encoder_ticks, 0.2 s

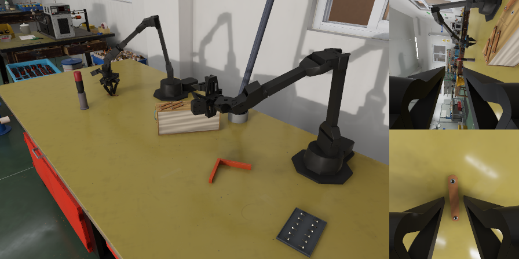R joints -39 12 118 1 50 18, 333 -688 12, 1 1 -100, 84 54 1, 28. L joints 37 7 112 110 57 -34, 349 52 266, 2 -100 -2, -2 2 -100, 26. Camera 1002 781 664, -58 -64 -50, -74 67 1
1605,2182,3395,2059,2614,2248,28,2468,2129,3328,3298,2697,1662,26

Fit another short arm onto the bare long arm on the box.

1605,2182,3395,2055,2617,2250,10,2468,2129,3328,3298,2697,1662,26
